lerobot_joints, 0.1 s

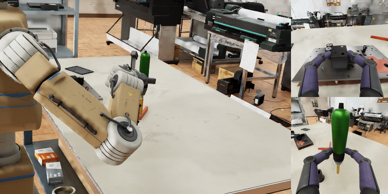R joints 45 35 -49 125 -29 -40 161, 474 -37 1048, 69 68 -25, 71 -71 1, 27, tips 0 -23 145, 0 20 146. L joints 32 70 -115 48 72 1 -156, 414 638 852, 98 -4 -20, -4 -100 0, 39, tips 0 28 146, 0 -28 146. Torso joints 484. Base. Camera -159 -1250 1457, 45 83 -33, 89 -44 8
{"right_j1.pos": 45.1, "right_j2.pos": 35.3, "right_j3.pos": -48.6, "right_j4.pos": 124.9, "right_j5.pos": -29.1, "right_j6.pos": -39.7, "right_j7.pos": 160.5, "right_grip.pos": 21, "right_thumb_x.pos": 0.0, "right_thumb_y.pos": -23.4, "right_thumb_z.pos": 145.2, "right_index_x.pos": 0.0, "right_index_y.pos": 20.1, "right_index_z.pos": 146.2, "left_j1.pos": 31.7, "left_j2.pos": 69.7, "left_j3.pos": -115.5, "left_j4.pos": 48.2, "left_j5.pos": 71.7, "left_j6.pos": 1.4, "left_j7.pos": -156.0, "left_grip.pos": 31, "left_thumb_x.pos": 0.0, "left_thumb_y.pos": 27.5, "left_thumb_z.pos": 145.7, "left_index_x.pos": 0.0, "left_index_y.pos": -28.2, "left_index_z.pos": 145.7, "t1.pos": 483.6, "forward.pos": 0.0, "left.pos": 0.0, "turn_left.pos": 0.0}

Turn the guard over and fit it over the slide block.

{"right_j1.pos": 45.2, "right_j2.pos": 35.3, "right_j3.pos": -48.6, "right_j4.pos": 124.9, "right_j5.pos": -29.2, "right_j6.pos": -39.7, "right_j7.pos": 160.6, "right_grip.pos": 9, "right_thumb_x.pos": 0.0, "right_thumb_y.pos": 4.0, "right_thumb_z.pos": 133.3, "right_index_x.pos": 0.0, "right_index_y.pos": -19.6, "right_index_z.pos": 123.9, "left_j1.pos": 30.6, "left_j2.pos": 68.6, "left_j3.pos": -115.0, "left_j4.pos": 46.5, "left_j5.pos": 72.0, "left_j6.pos": 1.2, "left_j7.pos": -155.4, "left_grip.pos": 19, "left_thumb_x.pos": 0.0, "left_thumb_y.pos": 2.6, "left_thumb_z.pos": 136.7, "left_index_x.pos": 0.0, "left_index_y.pos": 8.8, "left_index_z.pos": 130.7, "t1.pos": 483.7, "forward.pos": 0.0, "left.pos": 0.0, "turn_left.pos": 0.0}
